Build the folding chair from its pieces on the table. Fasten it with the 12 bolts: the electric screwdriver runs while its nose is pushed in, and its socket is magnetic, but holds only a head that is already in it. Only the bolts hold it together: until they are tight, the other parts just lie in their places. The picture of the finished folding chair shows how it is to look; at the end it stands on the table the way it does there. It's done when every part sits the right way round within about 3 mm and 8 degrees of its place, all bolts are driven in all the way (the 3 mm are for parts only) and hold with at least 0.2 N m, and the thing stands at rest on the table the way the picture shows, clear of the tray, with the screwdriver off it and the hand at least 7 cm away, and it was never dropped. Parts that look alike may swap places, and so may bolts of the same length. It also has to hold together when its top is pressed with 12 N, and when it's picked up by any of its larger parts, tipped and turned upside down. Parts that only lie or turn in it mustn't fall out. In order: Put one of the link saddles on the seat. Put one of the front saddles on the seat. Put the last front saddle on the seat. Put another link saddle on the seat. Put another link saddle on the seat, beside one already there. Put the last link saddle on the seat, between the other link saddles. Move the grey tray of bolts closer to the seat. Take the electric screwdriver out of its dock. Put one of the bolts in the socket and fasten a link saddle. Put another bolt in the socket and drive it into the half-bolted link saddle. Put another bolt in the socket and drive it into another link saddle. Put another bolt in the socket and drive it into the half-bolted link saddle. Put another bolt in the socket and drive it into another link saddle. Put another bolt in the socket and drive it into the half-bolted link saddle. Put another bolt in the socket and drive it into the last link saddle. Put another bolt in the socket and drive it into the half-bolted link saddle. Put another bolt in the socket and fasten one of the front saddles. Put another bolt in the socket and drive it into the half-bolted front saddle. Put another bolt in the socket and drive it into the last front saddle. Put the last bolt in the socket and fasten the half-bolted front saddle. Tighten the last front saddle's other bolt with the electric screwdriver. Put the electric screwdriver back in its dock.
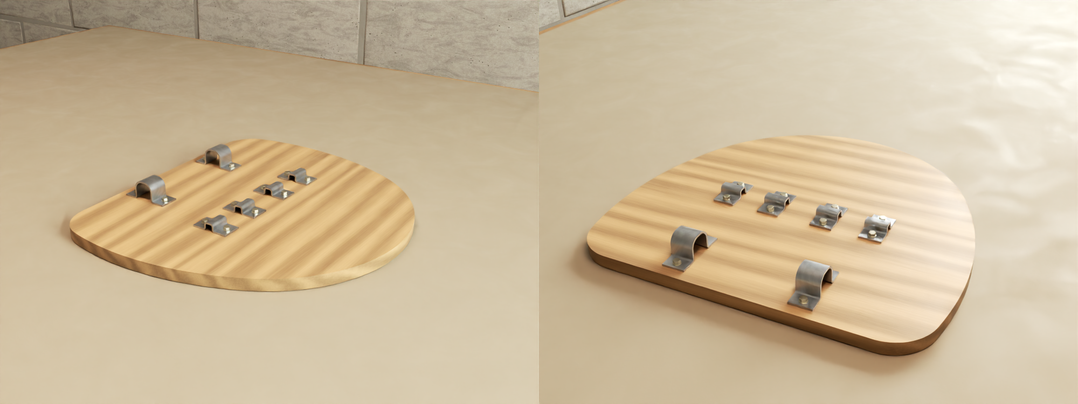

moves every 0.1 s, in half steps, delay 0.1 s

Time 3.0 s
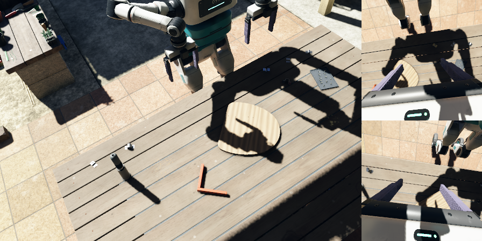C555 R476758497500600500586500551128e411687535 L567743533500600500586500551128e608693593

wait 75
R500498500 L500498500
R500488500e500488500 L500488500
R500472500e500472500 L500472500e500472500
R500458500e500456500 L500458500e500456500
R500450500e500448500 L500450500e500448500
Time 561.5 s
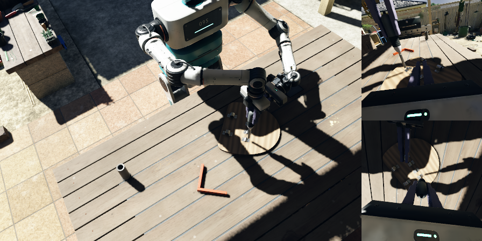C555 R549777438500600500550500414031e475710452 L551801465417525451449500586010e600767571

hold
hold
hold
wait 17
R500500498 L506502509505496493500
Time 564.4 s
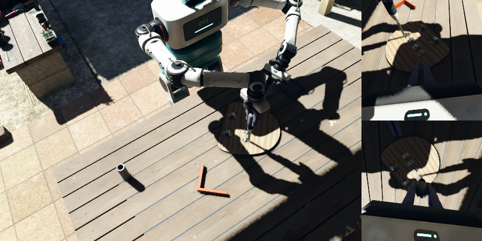C555 R549780437500600501551501414031e476711453 L570805486461582459428500569010e616740586

R499502506 L569504581546424476500
R496502503 L560504575536410488500
R494502501 L550506562528400495500
R494502499 L544508553520396500500
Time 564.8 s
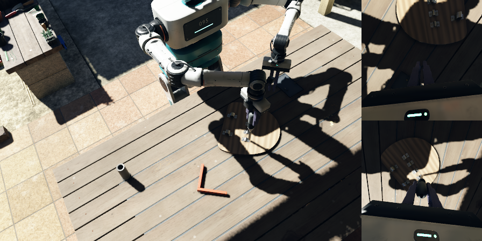C555 R549780437501600500551500414031e475711452 L586806503495597478402499521010e617735587

R495502497 L537506548515396503500
R497500496 L535504547511394504500
R499502496 L533504547509394505500e498490521
R504500497 L530504545507394507500
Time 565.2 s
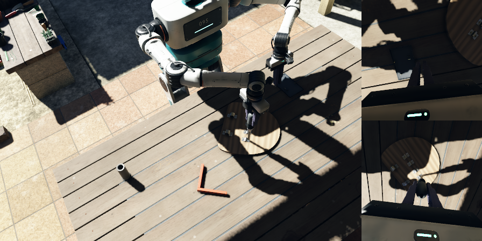C555 R548780437500600501551501414031e474711452 L594807514505599491416499445010e617735590

R504496499 L530504545506394509500
R505498503 L529506548504396510500
R503496504 L529504548502396510500
R501496504 L528508544499398508500
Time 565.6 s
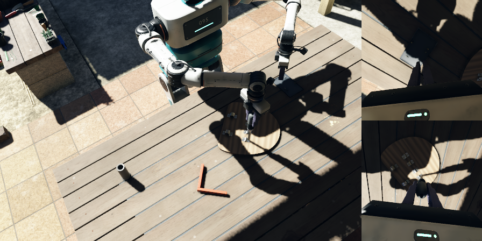C555 R549780437500600501551501414031e476711452 L601808524503600499481499402010e616733598

R496496501 L525518540499402508500
R494496501 L520528531499424506500
R496498501 L513538514499462504500
R498500498 L505536503
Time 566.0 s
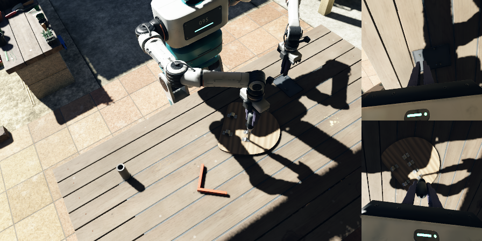C555 R548780437500600501551500414031e474710452 L607812532498600498549500413010e615729607

L500520500500500500500
R499498496 L500504500
R502498498
hold
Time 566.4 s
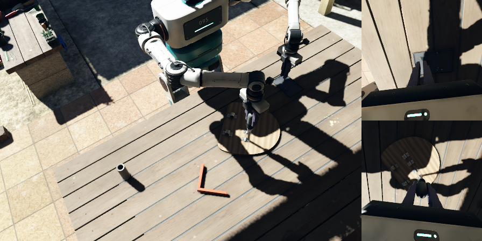C555 R548780437500600501551500414031e475710452 L608817533497600498553500415010e615730607

R502498502
R502496502
R503496504
hold
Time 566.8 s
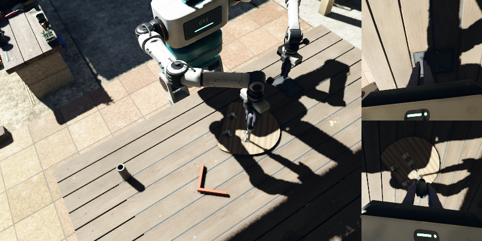C555 R549780437500600501551501414031e475710452 L608816533497600498552500415010e615730607

R498498500
R498500498
R499500496
hold
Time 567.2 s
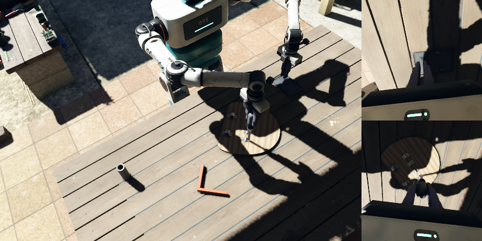C555 R548780437500600501551500414031e475710452 L608816533497600498552500415010e615730607

L500500500
R500500502
hold
hold
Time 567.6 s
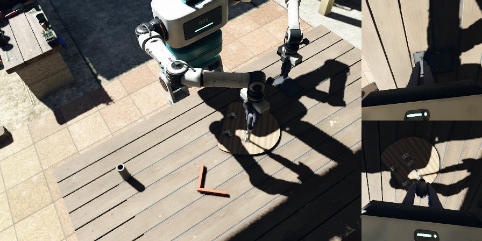C555 R549780437500600501551501414031e475711452 L608816533497600498552500415010e615730607

hold
hold
hold
hold
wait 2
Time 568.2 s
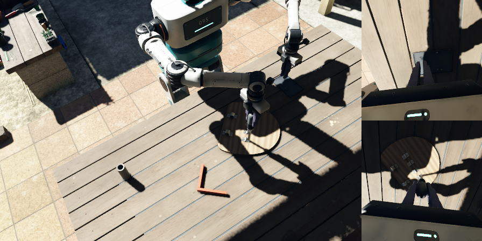C555 R549780437500600501551501414031e475711452 L608816532497600498552500415010e615730607

hold
hold
hold
hold
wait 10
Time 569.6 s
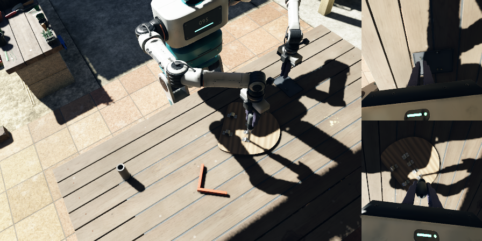C555 R549780437500600501551501414031e475711452 L608816532497600498552500415010e615730607

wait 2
L500502500
L502512502500496500500
R500500502 L503522504500492500500
L503522504
R500502502 L503518504500498500500
